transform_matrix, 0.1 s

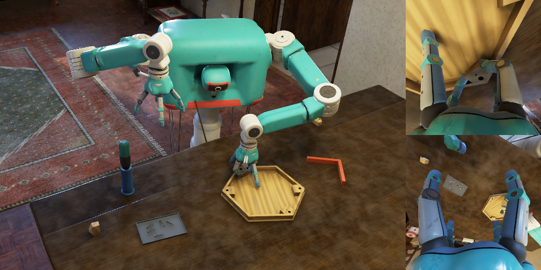R 433 -244 358, 0 0 -100, 0 100 0, 126, tips 0 -73 123, 72 0 123, 0 72 123, -72 0 123. L 377 74 26, -3 -2 -100, 42 -91 0, 28, tips 0 20 122, 82 0 119, 0 -22 122, -75 0 122. Base. Camera 1599 -330 1104, -80 16 -58, 16 99 4
right matrix: -1.000 0.000 0.001 0.433 0.000 1.000 0.004 -0.244 -0.001 0.004 -1.000 0.358; gripper: 0.126; thumb: 0.000 -0.073 0.123; index: 0.072 0.000 0.123; middle: 0.000 0.072 0.123; ring: -0.072 0.000 0.123
left matrix: 0.907 0.421 -0.025 0.377 0.420 -0.907 -0.015 0.074 -0.029 0.003 -1.000 0.026; gripper: 0.028; thumb: 0.000 0.020 0.122; index: 0.082 0.000 0.119; middle: 0.000 -0.022 0.122; ring: -0.075 0.000 0.122
base: 0.000 0.000 0.000

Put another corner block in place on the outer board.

right matrix: -1.000 0.000 0.001 0.433 0.000 1.000 0.003 -0.244 -0.001 0.003 -1.000 0.358
left matrix: 0.907 0.420 -0.024 0.377 0.420 -0.907 -0.016 0.074 -0.028 0.004 -1.000 0.025; gripper: 0.015; thumb: 0.000 0.021 0.122; index: 0.083 0.000 0.119; middle: 0.000 -0.023 0.122; ring: -0.075 0.000 0.121
